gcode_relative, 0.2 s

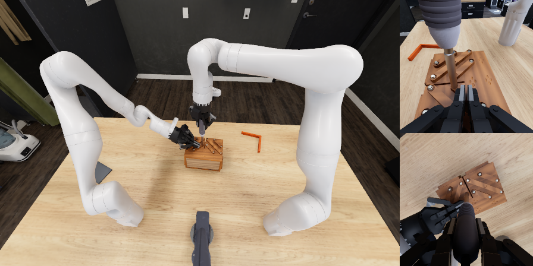R 392 22 1070, 0 0 -100, -50 -86 0, 29. L 383 55 923, -16 -87 -46, -98 18 0, 3. Camera -84 4 1581, 64 4 -77, 6 -100 0

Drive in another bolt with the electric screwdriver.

T1 G91 G1 X0.2 Y-0.2 Z0.5 A0.0 B0.0 C0.0 S19.4
T2 G91 G1 X0.0 Y0.0 Z0.0 A0.0 B0.0 C0.0 S4.8
